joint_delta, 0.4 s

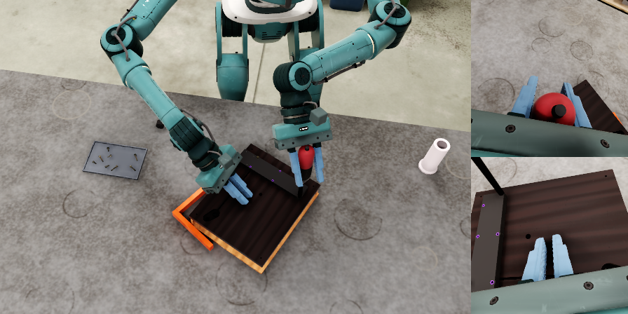R joints 70 43 -76 77 -82 44 -32, 625 -162 826, 42 58 -69, 81 -58 1, 11. L joints 91 -4 -82 56 -139 79 66, 675 -36 976, 74 12 -67, 11 -99 -6, 34. Torso joints 297. Base. Camera 1154 -239 1830, -54 6 -84, 10 100 0

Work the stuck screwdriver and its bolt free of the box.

R495491493487497505496501 L495505505497501487506477 B500500500
